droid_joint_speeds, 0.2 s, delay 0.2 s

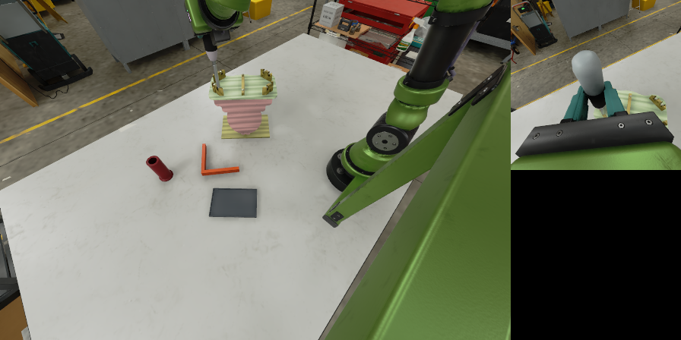R joints -2 10 44 98 -91 74 -109, 458 182 1118, 81 -29 -50, -34 -94 0, 32. Camera 28 452 1291, 36 -36 -86, -71 -71 0

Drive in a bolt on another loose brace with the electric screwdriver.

[0.00, 0.01, -0.01, 0.03, -0.02, -0.03, 0.05, 0.76]
